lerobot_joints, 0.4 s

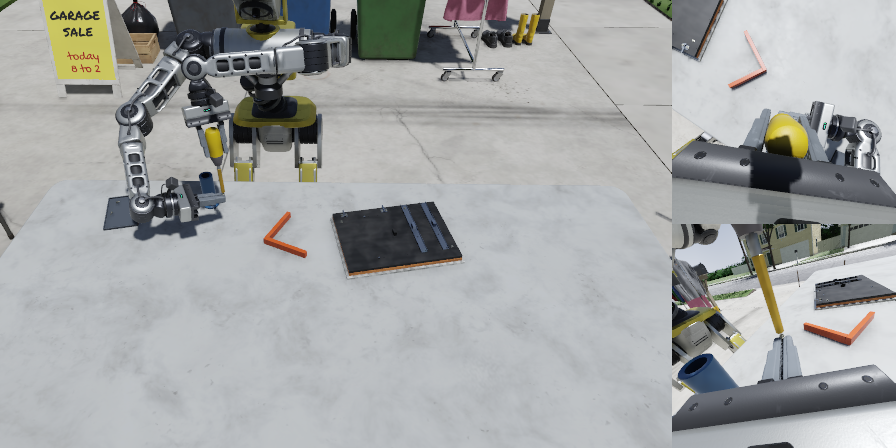R joints 67 30 -91 48 -18 92 -113, 465 -99 95, -42 89 -16, 90 43 0, 2. L joints 109 -8 -95 72 -90 95 -76, 467 -87 254, 33 16 -93, 43 -90 0, 37. Torso joints 355. Base. Camera 1570 227 978, -75 0 -66, -1 100 0
{"right_j1.pos": 66.6, "right_j2.pos": 29.8, "right_j3.pos": -90.8, "right_j4.pos": 47.6, "right_j5.pos": -17.9, "right_j6.pos": 91.8, "right_j7.pos": -113.3, "right_grip.pos": 2, "left_j1.pos": 109.5, "left_j2.pos": -8.4, "left_j3.pos": -94.5, "left_j4.pos": 71.6, "left_j5.pos": -90.2, "left_j6.pos": 94.9, "left_j7.pos": -76.5, "left_grip.pos": 34, "t1.pos": 355.5, "forward.pos": 0.0, "left.pos": 0.0, "turn_left.pos": 0.0}

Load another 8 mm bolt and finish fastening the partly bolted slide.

{"right_j1.pos": 66.6, "right_j2.pos": 29.8, "right_j3.pos": -90.8, "right_j4.pos": 47.7, "right_j5.pos": -17.8, "right_j6.pos": 91.8, "right_j7.pos": -113.4, "right_grip.pos": 0, "left_j1.pos": 108.7, "left_j2.pos": -8.4, "left_j3.pos": -95.2, "left_j4.pos": 72.3, "left_j5.pos": -90.8, "left_j6.pos": 94.1, "left_j7.pos": -75.7, "left_grip.pos": 25, "t1.pos": 355.6, "forward.pos": 0.0, "left.pos": 0.0, "turn_left.pos": 0.0}
